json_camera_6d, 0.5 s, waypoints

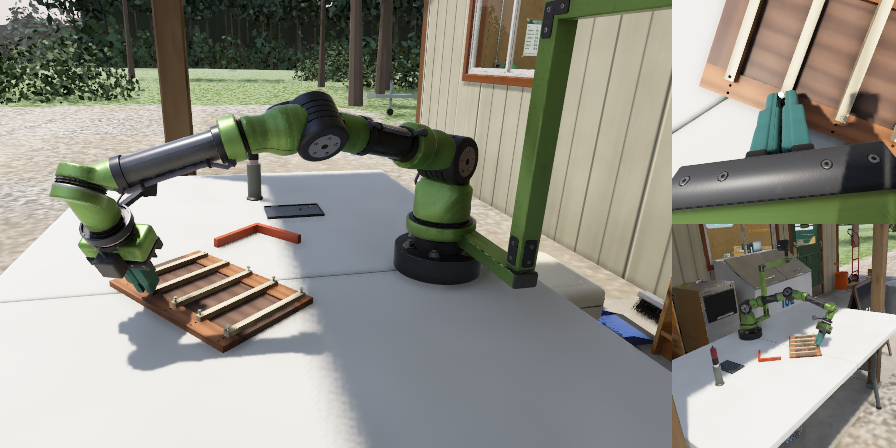R -305 93 758, 7 65 76, 99 7 -15, 6. Camera 382, 2 -94 -33
{"arm": {"position": [-0.305, 0.093, 0.758], "rotation": [0.145, -0.761, 0.632, 0.987, 0.066, -0.146], "gripper": 0.006}}

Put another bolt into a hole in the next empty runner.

{"arm": {"position": [-0.305, 0.096, 0.759], "rotation": [0.144, -0.753, 0.642, 0.988, 0.067, -0.143], "gripper": 0.000}}
